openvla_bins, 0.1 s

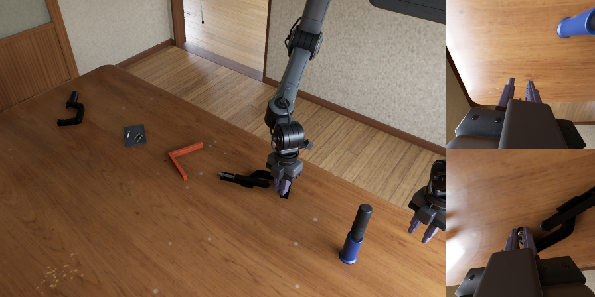R 178 121 1155, 1 75 66, -73 -45 52, 13. L 501 213 958, 1 75 66, -59 -53 61, 27. Base. Camera 1664, 0 -75 -66

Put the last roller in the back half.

128 128 128 128 128 128 0 128 128 128 128 128 128 72 128 128 128
